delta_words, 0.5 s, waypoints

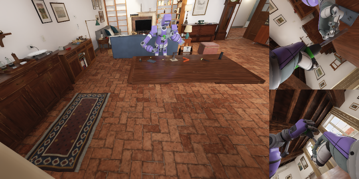R 476 558 1984, 95 -19 -25, -31 -61 -73, 0, tips 18 41 106, 20 53 107, 6 45 63, -10 43 56. L 432 452 1909, -31 11 -94, 93 -15 -33, 0, tips 17 -39 124, 18 -46 124, 6 -40 74, -10 -39 70. Base. Camera 1571, -3 59 81, 100 5 0

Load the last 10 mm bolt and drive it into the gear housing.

R left 10 down 34 near 11 tipaway 20 ccw 2 tipright 8t500502498i500498499m500499501r500500500 L left 1 up 1 away 3 tipaway 1t505471486i505524486m500499496r500499496 B500500500
